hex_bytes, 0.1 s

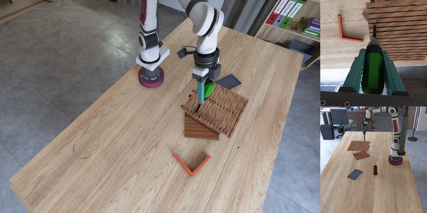R 163 420 286, 21 96 -20, 71 0 71, 31. Camera 725, 0 87 50, 100 0 0

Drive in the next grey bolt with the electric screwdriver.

800800800800800800FF5
